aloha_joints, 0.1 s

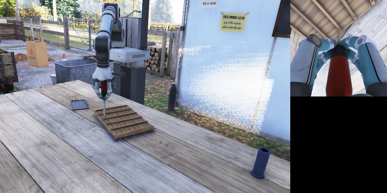R joints -43 59 58 1 63 67, 571 478 923, -2 0 -100, 91 -41 -2, 21, tips 0 -19 145, 19 -6 145, 11 15 145, -10 14 145, -16 -6 146. Torso joints 716. Base. Camera 1209 1268 1293, -73 -59 -34, -65 76 5
[-0.747, 1.037, 1.012, 0.012, 1.107, 1.165, 0.13, 0.000, -0.019, 0.145, 0.019, -0.006, 0.145, 0.011, 0.015, 0.145, -0.010, 0.014, 0.145, -0.016, -0.006, 0.146, 0.716, 0.000, 0.000, 0.000]

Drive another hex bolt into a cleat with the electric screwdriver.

[-0.746, 1.041, 1.010, 0.012, 1.104, 1.163, 0.04, 0.003, 0.003, 0.131, -0.009, 0.007, 0.124, -0.003, -0.011, 0.124, 0.008, -0.009, 0.123, 0.006, 0.000, 0.132, 0.716, 0.000, 0.000, 0.000]
